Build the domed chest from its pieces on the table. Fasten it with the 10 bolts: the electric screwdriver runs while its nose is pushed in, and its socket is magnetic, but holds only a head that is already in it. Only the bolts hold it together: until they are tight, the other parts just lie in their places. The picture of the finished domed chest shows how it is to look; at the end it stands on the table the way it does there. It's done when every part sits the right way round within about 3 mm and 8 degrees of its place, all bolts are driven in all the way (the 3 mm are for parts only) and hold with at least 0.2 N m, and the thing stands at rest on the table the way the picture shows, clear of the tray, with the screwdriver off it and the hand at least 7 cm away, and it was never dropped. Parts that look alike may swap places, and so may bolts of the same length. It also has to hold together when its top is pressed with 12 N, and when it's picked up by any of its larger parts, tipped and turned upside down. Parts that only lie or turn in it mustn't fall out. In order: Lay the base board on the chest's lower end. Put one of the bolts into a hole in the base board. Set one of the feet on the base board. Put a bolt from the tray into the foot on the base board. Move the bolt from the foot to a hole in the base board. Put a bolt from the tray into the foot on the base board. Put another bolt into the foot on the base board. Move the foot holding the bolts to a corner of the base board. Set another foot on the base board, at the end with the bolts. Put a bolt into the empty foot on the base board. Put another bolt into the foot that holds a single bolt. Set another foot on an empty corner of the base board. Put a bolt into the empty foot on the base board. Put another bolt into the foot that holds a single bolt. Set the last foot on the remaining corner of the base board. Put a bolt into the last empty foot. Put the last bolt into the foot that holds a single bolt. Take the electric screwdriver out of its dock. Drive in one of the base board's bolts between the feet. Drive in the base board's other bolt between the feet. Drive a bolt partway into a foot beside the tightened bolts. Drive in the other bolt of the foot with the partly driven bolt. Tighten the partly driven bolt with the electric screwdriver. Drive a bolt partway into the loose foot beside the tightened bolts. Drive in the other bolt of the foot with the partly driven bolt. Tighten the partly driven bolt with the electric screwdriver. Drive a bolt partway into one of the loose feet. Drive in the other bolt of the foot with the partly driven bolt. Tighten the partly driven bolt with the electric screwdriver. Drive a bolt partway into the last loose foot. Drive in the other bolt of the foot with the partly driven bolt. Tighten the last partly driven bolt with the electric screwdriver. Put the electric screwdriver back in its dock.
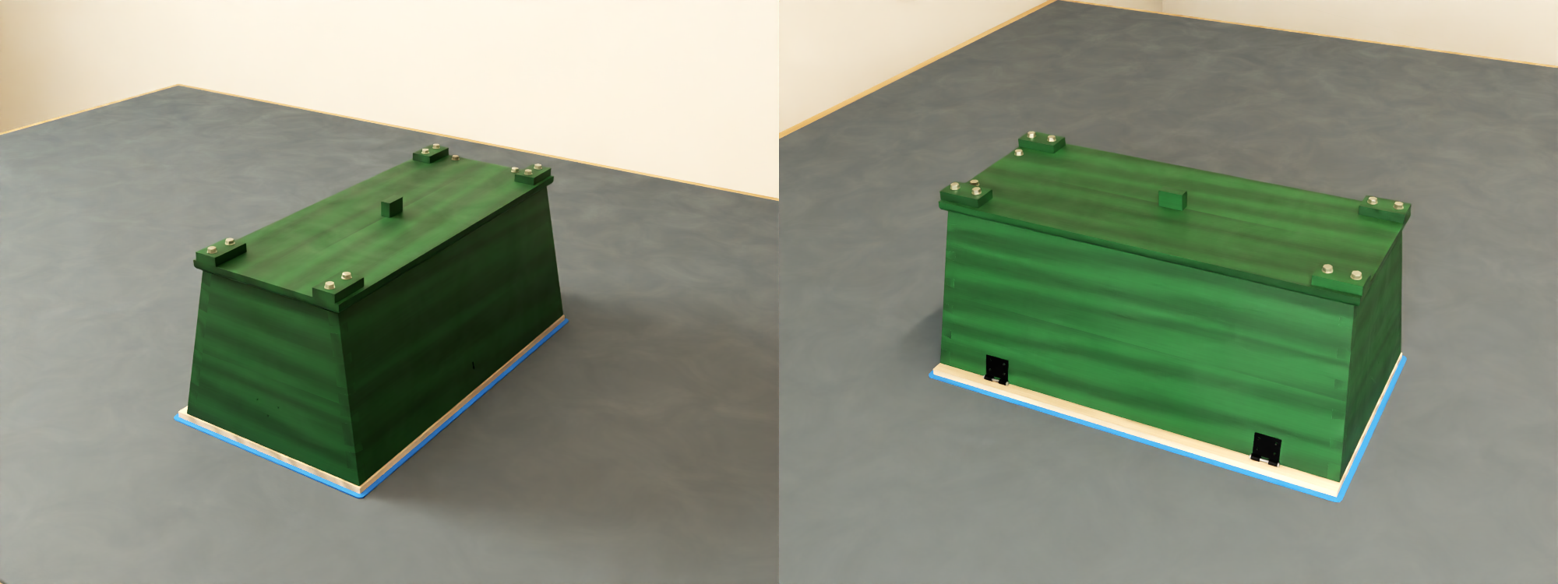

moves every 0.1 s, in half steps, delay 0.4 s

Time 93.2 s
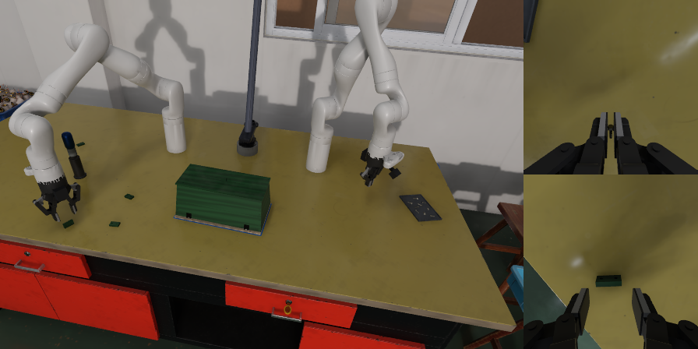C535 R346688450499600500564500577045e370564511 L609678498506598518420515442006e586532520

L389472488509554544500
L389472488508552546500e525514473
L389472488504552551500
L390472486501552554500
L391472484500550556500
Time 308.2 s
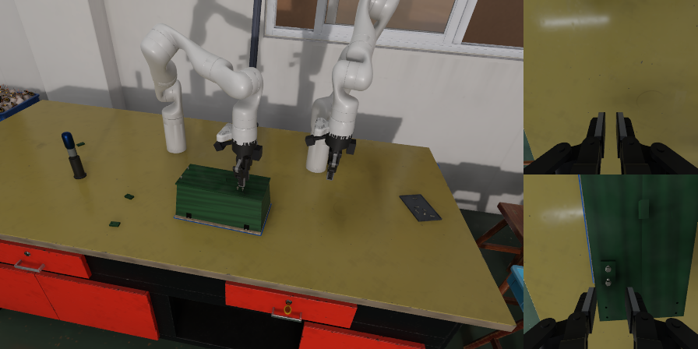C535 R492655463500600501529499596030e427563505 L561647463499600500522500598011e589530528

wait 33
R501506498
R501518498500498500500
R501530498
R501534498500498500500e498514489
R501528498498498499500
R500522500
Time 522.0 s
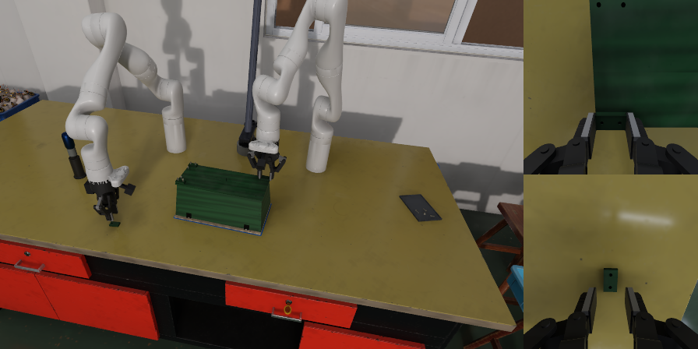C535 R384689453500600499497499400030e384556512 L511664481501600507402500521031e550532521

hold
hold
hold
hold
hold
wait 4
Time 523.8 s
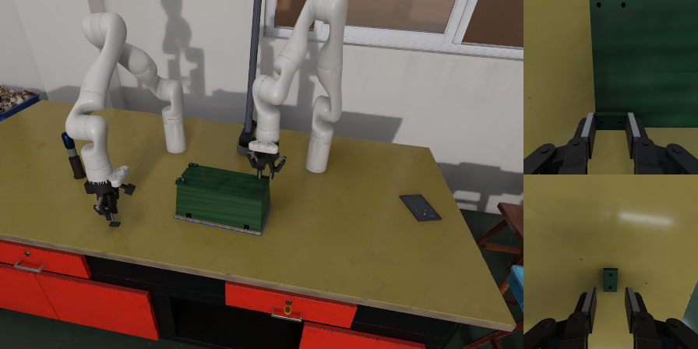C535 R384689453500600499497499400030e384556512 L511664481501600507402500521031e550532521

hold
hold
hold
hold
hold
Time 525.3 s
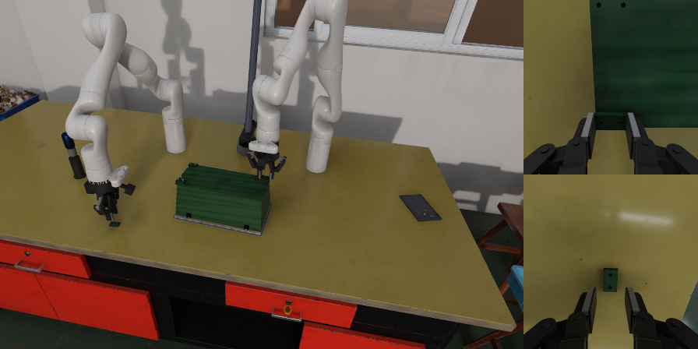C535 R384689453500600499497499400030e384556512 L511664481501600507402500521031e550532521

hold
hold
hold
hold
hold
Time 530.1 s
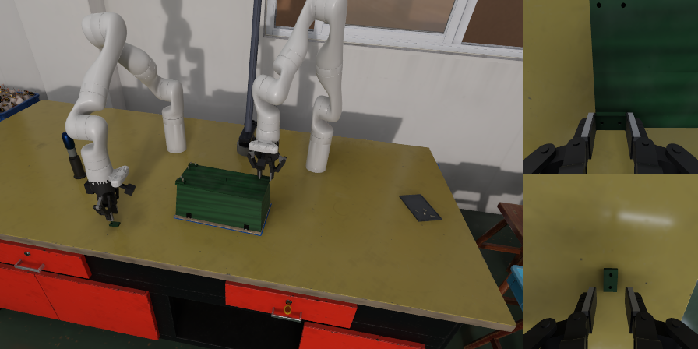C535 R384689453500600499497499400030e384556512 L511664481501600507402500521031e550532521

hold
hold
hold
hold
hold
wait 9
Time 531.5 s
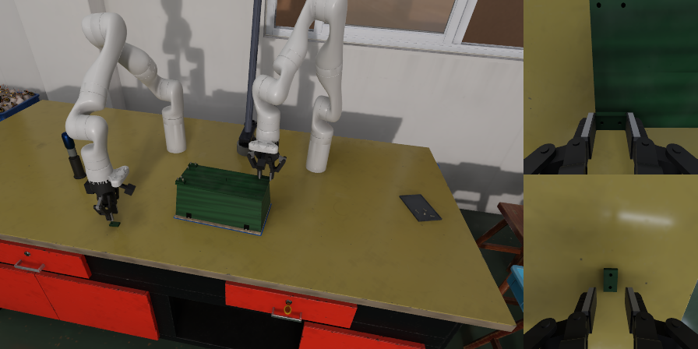C535 R384689453500600499497499400030e384556512 L511664481501600507402500521031e550532521

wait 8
L502502501
L502500501501500498515
L502500501501500498508
hold
hold
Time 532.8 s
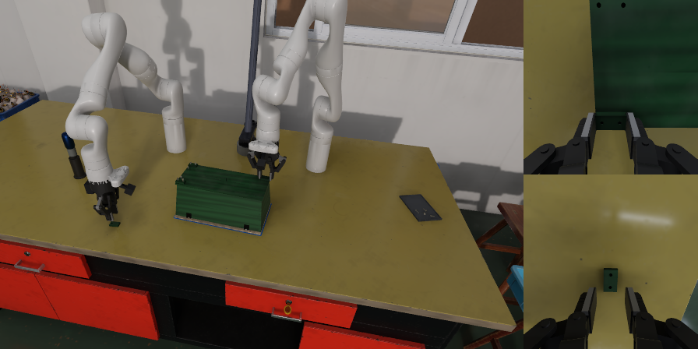C535 R384689453500600499497499400030e384556512 L511664481501600507402500521031e550532521

L500496500
L502482501
L511470500499498502500
L540470500499496502500
L574482503500492500500
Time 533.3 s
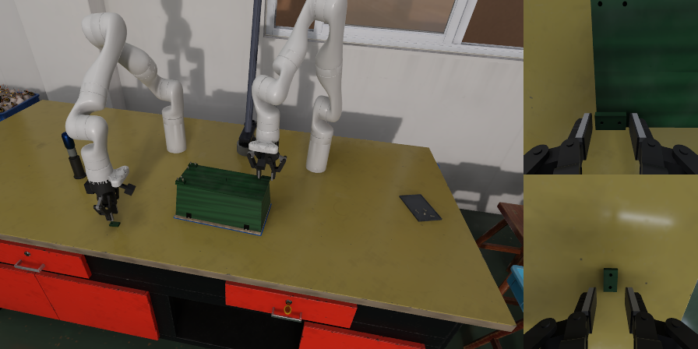C535 R384689453500600499497499400030e384556512 L511664481502600507402500521039e549532521

L596496500498490499500
L604506503498488499474
L612512504498488499500
L612514504498488499500
L610514503498488499500
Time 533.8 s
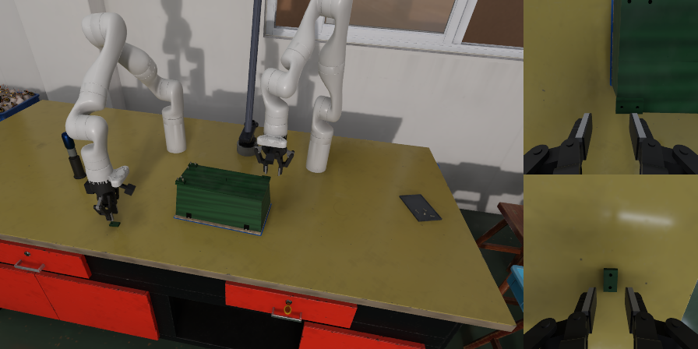C535 R384689453500600499497499400030e384556512 L519659481501600507402500518039e555530526

L606514502498488499500
L609518501498488499500
L610522503498490499500
L606522502498490499500
L603522499499488497500
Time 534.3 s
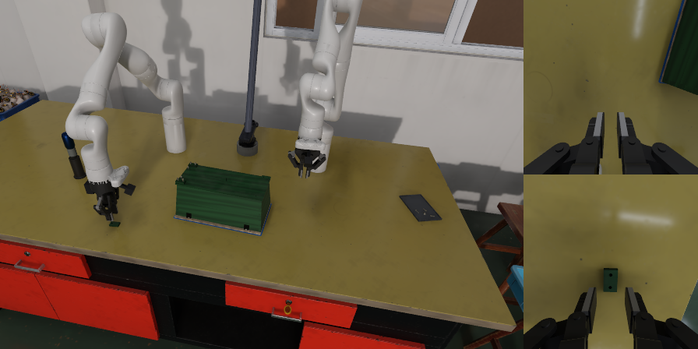C535 R384689453500600499497499400030e384556512 L550662482501600505400500506013e566527534

L604522501499488497500
L608522503498488499500
L606520502498488499500
L604520501498488499500
L603520501498488499500
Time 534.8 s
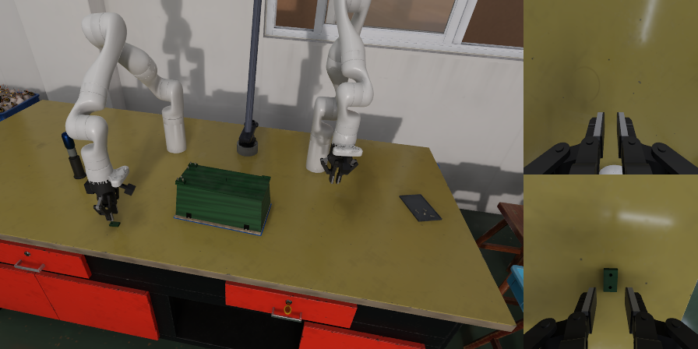C535 R384689453500600499497499400030e384556512 L578667482501600504400501496013e572527531

L605522499498488499500
L607522500498490499500
L607524500498488499500
L605524499498488499500
L603526501498488499500
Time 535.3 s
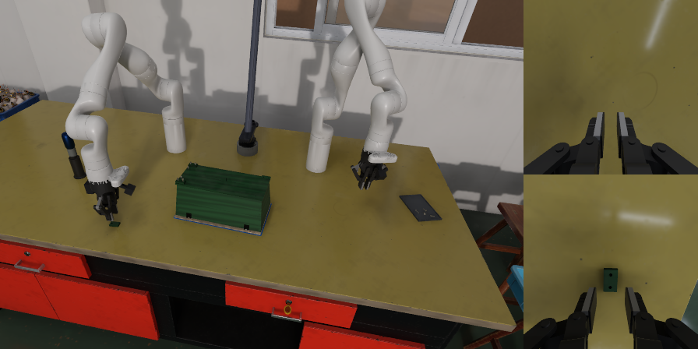C535 R384689453500600499497499400030e384556512 L603672483500600503401500487013e580529525

L602528503496490499500
L601530504498490499500
L604528503498488499500
L604528503498488499500
L601530504498488499500
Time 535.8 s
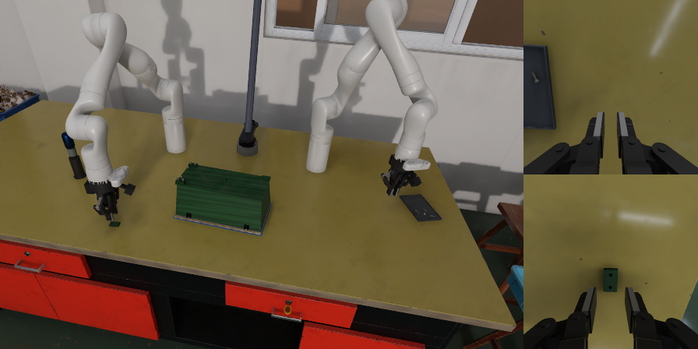C535 R384689453500600499497499400030e384556512 L634679483500600501403500476013e599537514

L591530503498490499500
L568530500498494499500
L539530498498496499500
L514528497
L504522500
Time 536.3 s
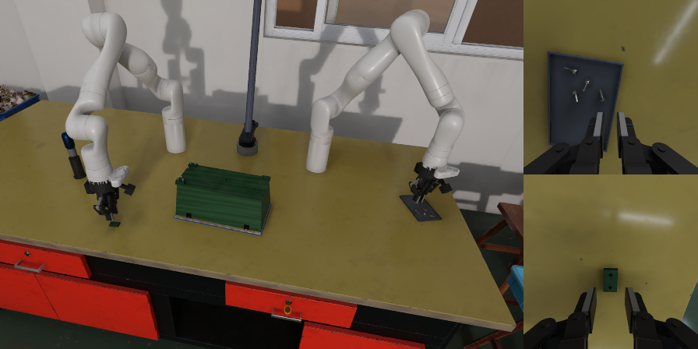C535 R384689453500600499497499400030e384556512 L658686484500600500406500467013e613545510

L502514501
L502510501
hold
hold
hold
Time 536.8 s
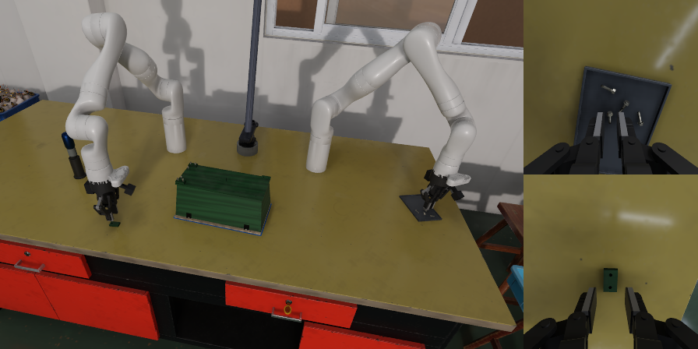C535 R384689453500600499497499400030e384556512 L668694484500600499407500463013e623552508

hold
hold
hold
hold
hold
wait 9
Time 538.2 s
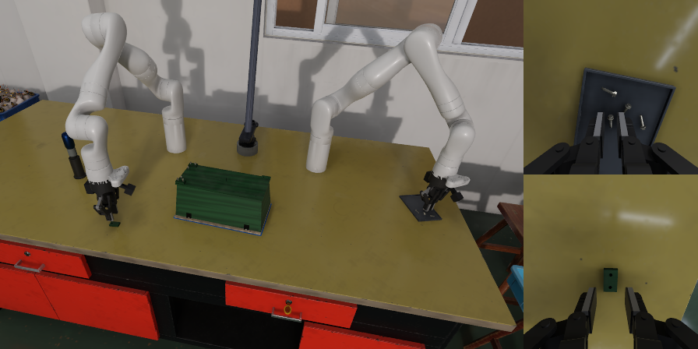C535 R384689453500600499497499400030e384556512 L668695484500600499407500464013e623552508

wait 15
L500500500500500500495
hold
hold
hold
hold
L500502500
L500504500
L498508499
L498508499
L500508500
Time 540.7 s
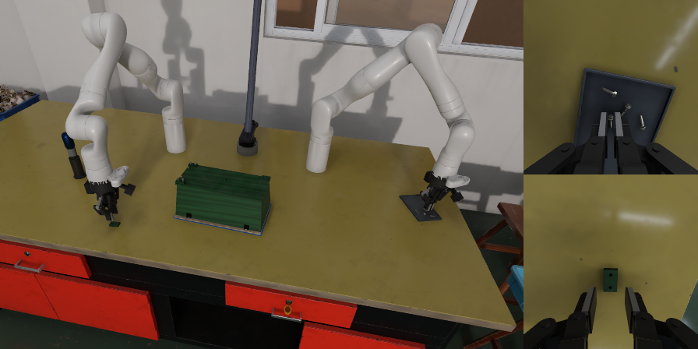C535 R384689453500600499497499400030e384556512 L668695484500600499407500464006e623552508

L501504503
L502502507
L501500513
L502500516
L502500516500500500497
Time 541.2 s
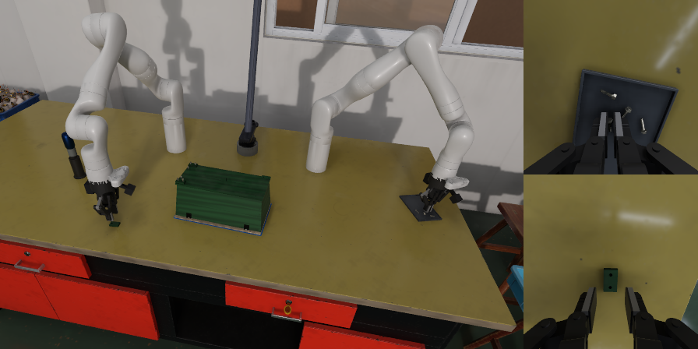C535 R384689453500600499497499400030e384556512 L668697484500600499407500464006e624553507

L502500516
L504500517
L504498512
L499502508499500502507
L499498502500500500500
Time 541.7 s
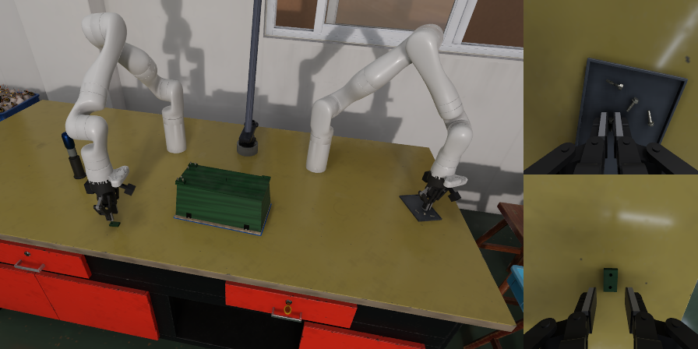C535 R384689453500600499497499400030e384556512 L669697488500600499407500464005e625553509

L501500498
L500500496
hold
hold
hold
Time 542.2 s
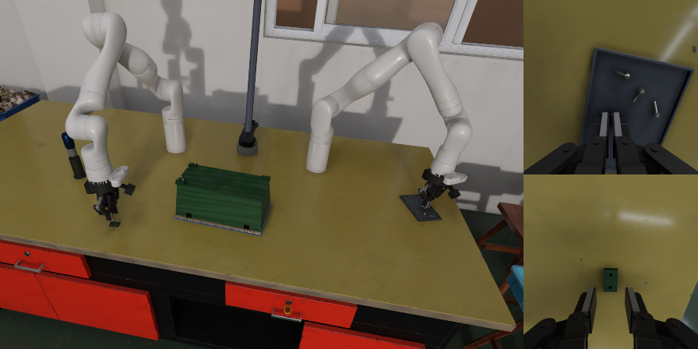C535 R384689453500600499497499400030e384556512 L669696490500600499407500464004e625552511

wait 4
L499500502
hold
L501496503
L502492501500500500509
L503492497
L503496493
L501498492
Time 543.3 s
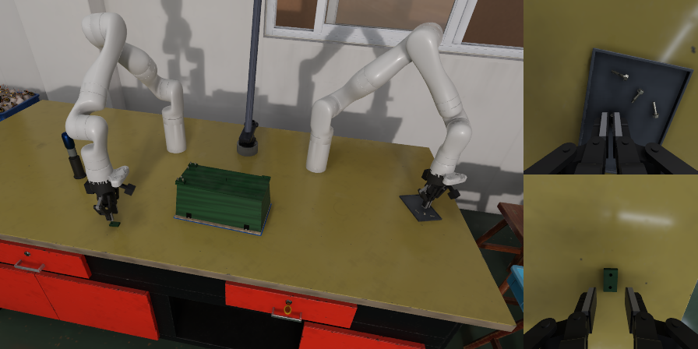C535 R384689453500600499497499400030e384556512 L669696490500600499407500464004e625552510

hold
hold
hold
hold
hold
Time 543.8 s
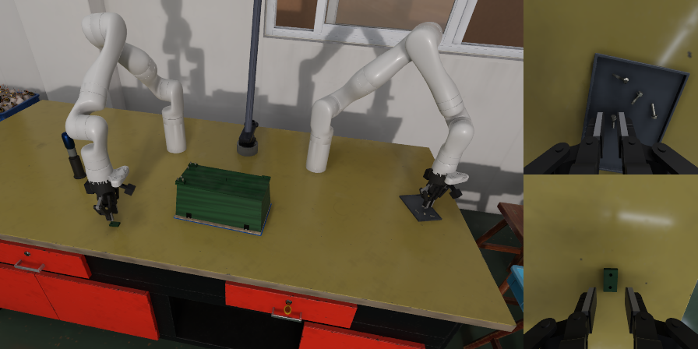C535 R384689453500600499497499400030e384556512 L669695489500600499407500464013e624551510

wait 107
L499502497500502500500
L498506495500504500500
L498508495500506500500
L498508495
L499510497
L499512497
L500510500
L500504500
L500502500
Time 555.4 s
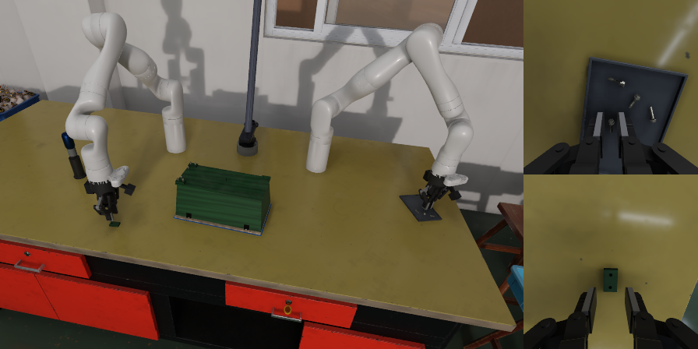C535 R384689453500600499497499400030e384556512 L669696488500600499406500467013e625553509

L500502500500500500493
L500502500500500500493
L500502500500500500495
hold
hold
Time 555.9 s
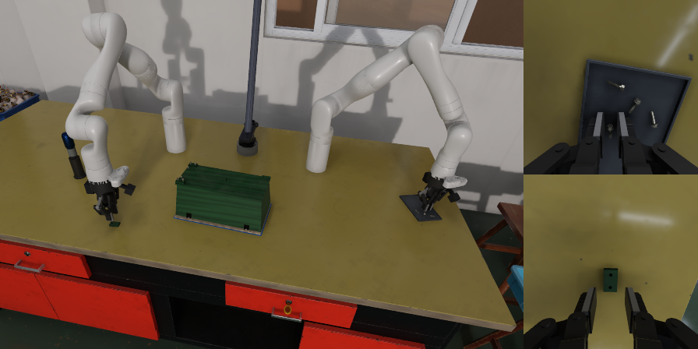C535 R384689453500600499497499400030e384556512 L669698487500600499406500467013e626553509

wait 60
L499494502
L495474502501502503500
L476456501502510505500
L443452498502524511500
L409460497504538519500
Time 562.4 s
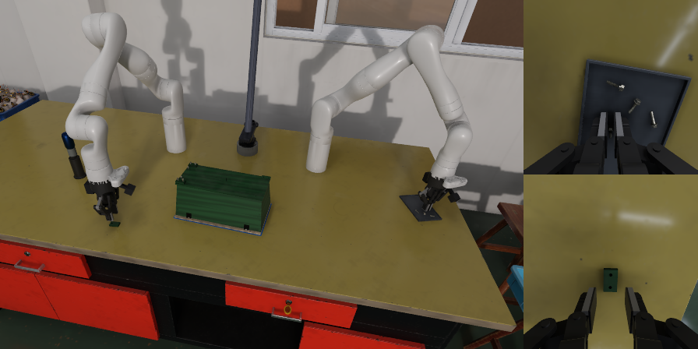C535 R384689453500600499497499400030e384556512 L669698487500600499406500467006e626553509

L396460499505544521500
L391460495504546523500
L388464496503544527500
L390466497500544528500
L391466495498544527500
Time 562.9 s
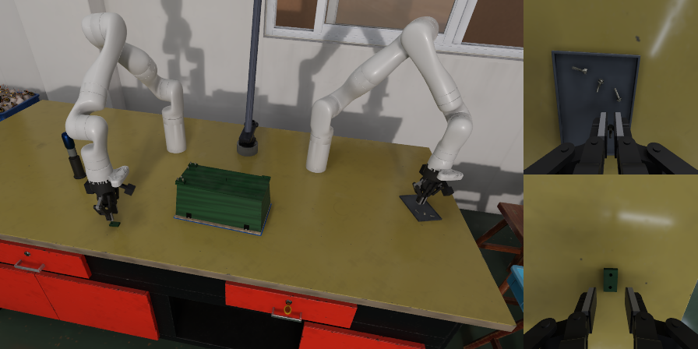C535 R384689453500600499497499400030e384556512 L658689488492600501402493482006e620547513

L391466495496544528500
L389468494495544530500
L388470496492544531500
L384468496490542531500
L385468499490540531500
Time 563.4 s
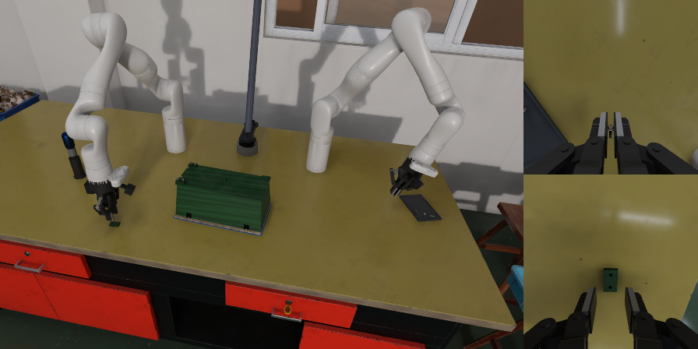C535 R384689453500600499497499400030e384556512 L629679486474596509406472521006e614542517

L384470496488540532500
L384472496487540534500
L386472495485538535500
L387472493482536536500
L387474493480536535500
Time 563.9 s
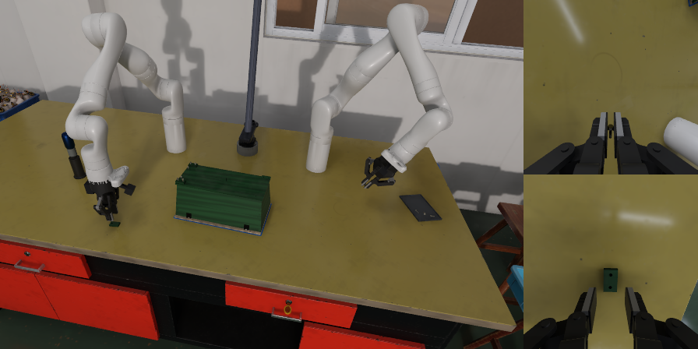C535 R384689453500600499497499400030e384556512 L599671485455588517431454556006e611540519

L387478493480534535500
L386478491478532536500
L386478491477532538500
L384478494475530538500
L384478496475528538500
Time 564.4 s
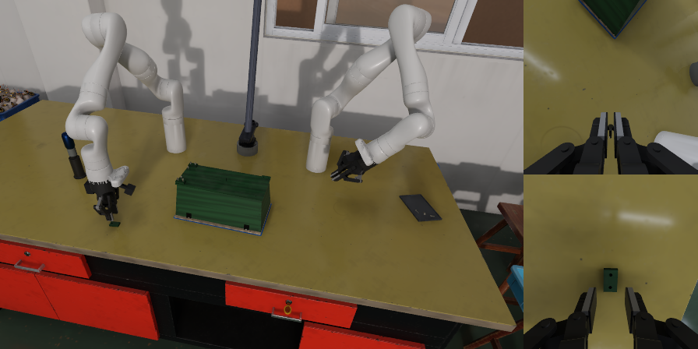C535 R384689453500600499497499400030e384556512 L568663484438575524470450581006e613542516

L384476496472526539500
L386478495471524538500
L389480494470522540500
L402488493474518535500e519562439
L425500495481512527500
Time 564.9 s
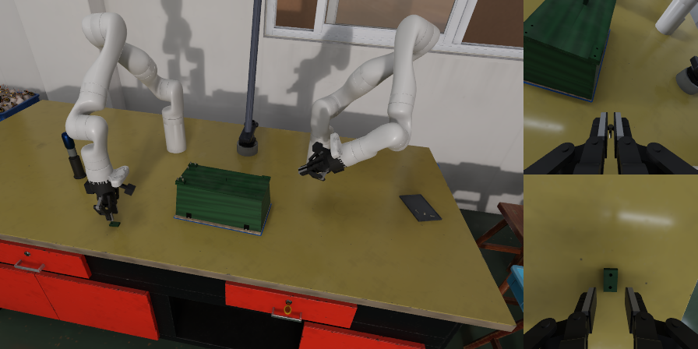C535 R384689453500600499497499400030e384556512 L538657483425559530510466593006e618549507

L451508499487506517500
L474516501
L489516500
L496514499
L498508499
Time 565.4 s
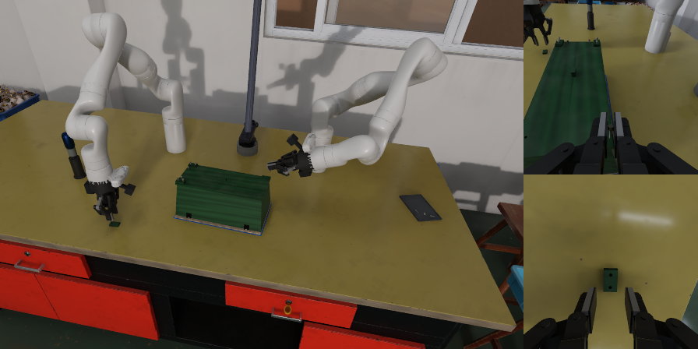C535 R384689453500600499497499400030e384556512 L512652483416542534535495594006e622563493

L498506499
hold
hold
hold
hold
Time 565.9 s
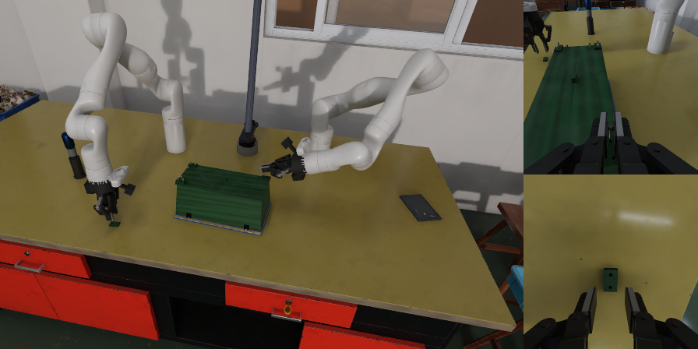C535 R384689453500600499497499400030e384556512 L509655483415540533536499593006e623568489

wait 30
L500502500
L502506501
L503508503
L501508503
L500508500
L500508500
hold
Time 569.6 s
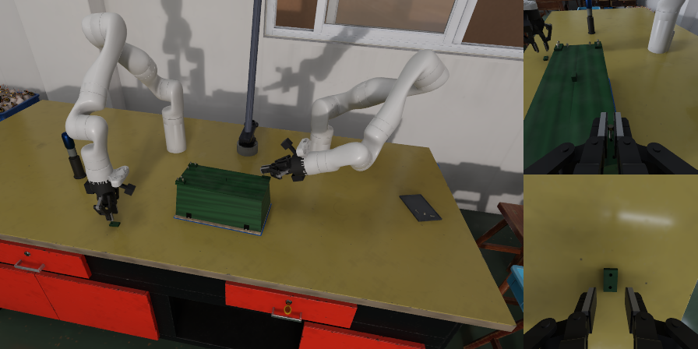C535 R384689453500600499497499400030e384556512 L509656483415540533535499594006e623568488

L500504500
L498504499
L497504501
L497502501
L497502501
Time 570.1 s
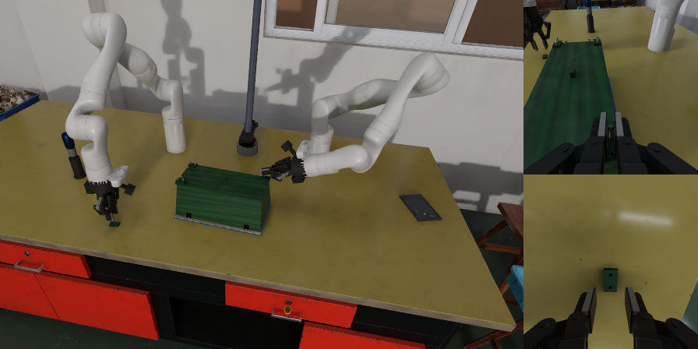C535 R384689453500600499497499400030e384556512 L509658483414540533535498594006e624570487

L497504501503500503500
L501504498511500511500
L504504495514498514500
L506504496511498515500
L503504499507500515500
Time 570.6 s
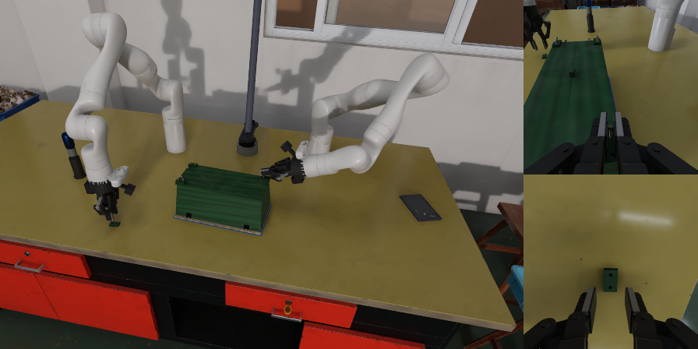C535 R384689453500600499497499400030e384556512 L508659483414540533535499594006e624571487

L500502500505500515500
L501502498504500512500
L501504498503500508500
L500504500
hold
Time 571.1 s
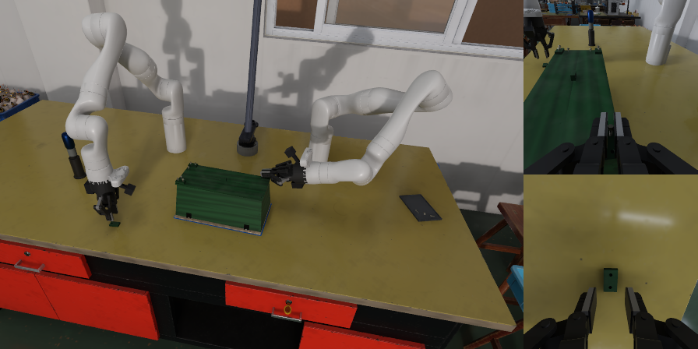C535 R384689453500600499497499400030e384556512 L509660483410527535535494593006e630583483

hold
L500500500
hold
hold
hold
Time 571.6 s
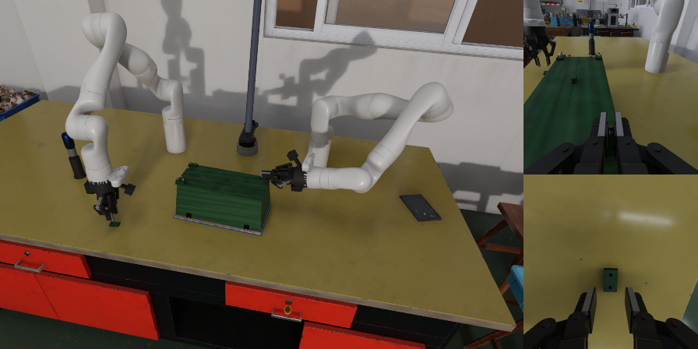C535 R384689453500600499497499400030e384556512 L509660482409521536536494593006e632589481

hold
hold
hold
hold
hold
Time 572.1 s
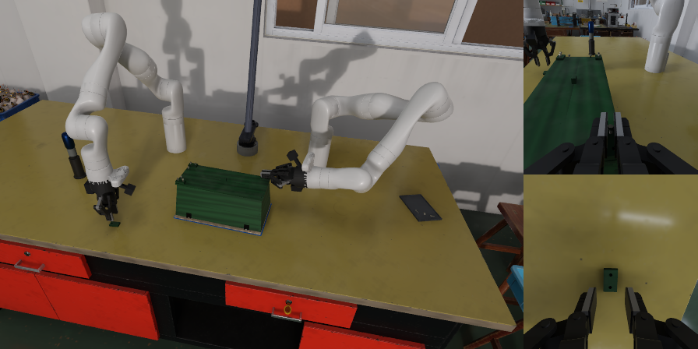C535 R384689453500600499497499400030e384556512 L509660482409521536536494593006e632589481

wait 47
L500500500500500500505
hold
hold
hold
L502496501
L510482497
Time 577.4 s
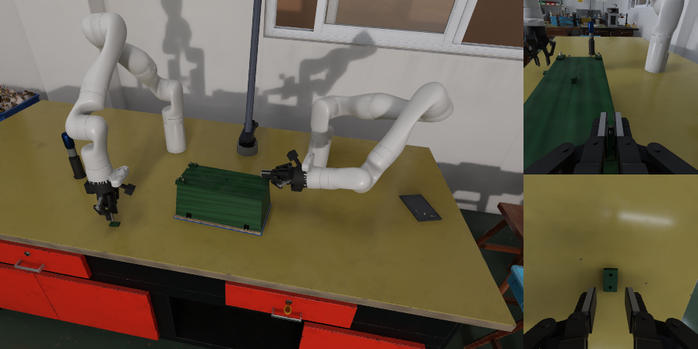C535 R384689453500600499497499400030e384556512 L509660482409521536536494593007e632589481

L526470495499500497500
L556476494498500489500
L584490498497500480505e498414561
L604502497495498473500
L612508498494498470500
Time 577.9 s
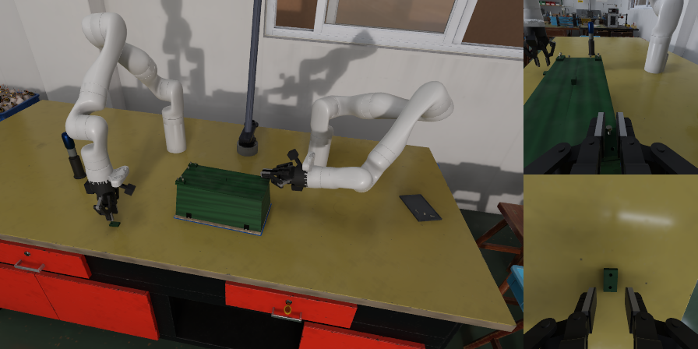C535 R384689453500600499497499400030e384556512 L510659483409521536536494593011e632588482

L618514498494498470497
L618516498495498473500
L617520497495498473500
L615524495494498470500
L613524496494498470500
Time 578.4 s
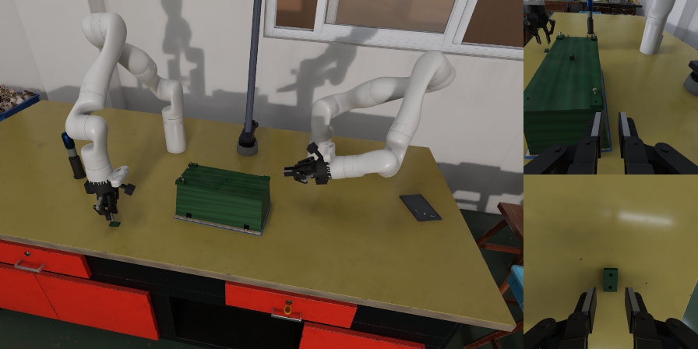C535 R384689453501600499497499400030e384556512 L531657482414538533533491594016e633568498

L614522494494498470500
L616522499494498470500
L618524500494498470500
L615526501494496470500
L614526499494496472500
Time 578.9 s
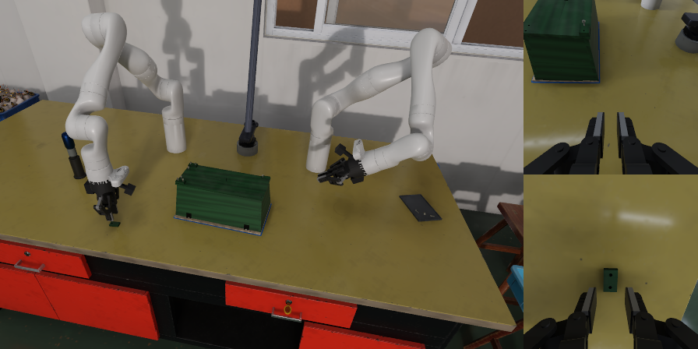C535 R384689453500600499497499400030e384556512 L561662481425560528527489596013e631556511

L615526495492496471500
L618526494492496471500
L615526495492496469500
L615528497494494472500
L613528496492494471500
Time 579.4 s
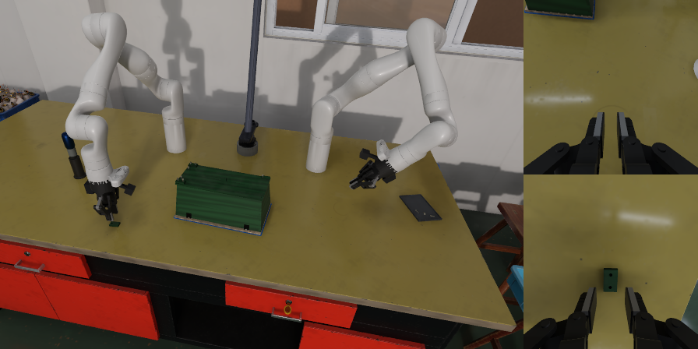C535 R384689453500600499497499400030e384556512 L594669481444580522520488597013e630550520

L612530498492494471500
L610530497492496471500
L611532495492496471500
L611534495491494473500
L610534493489494472500
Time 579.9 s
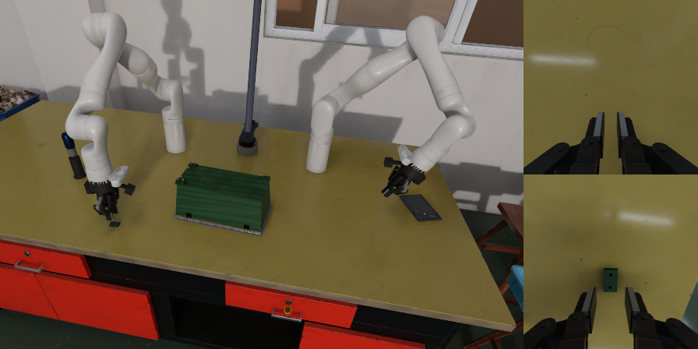C535 R384689453500600499497499400030e384556512 L621676480462592514513490599013e630549523

L610536493489494472500
L599534493490496475500
L573536500495496481500
L542532501496498488500
L515528499
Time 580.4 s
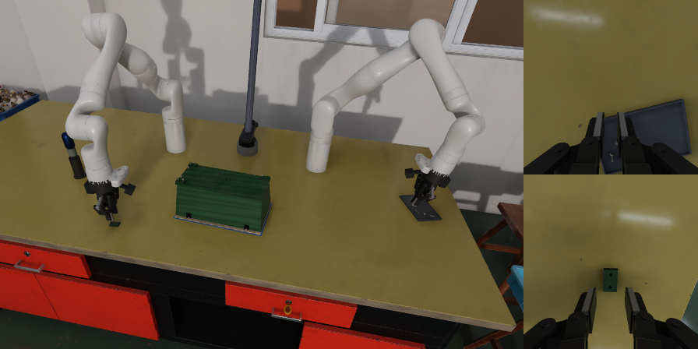C535 R384689453500600499497499400030e384556512 L651684479485599506506495600013e633551524

L504522500497500497500
L498516499
L499512502
hold
hold
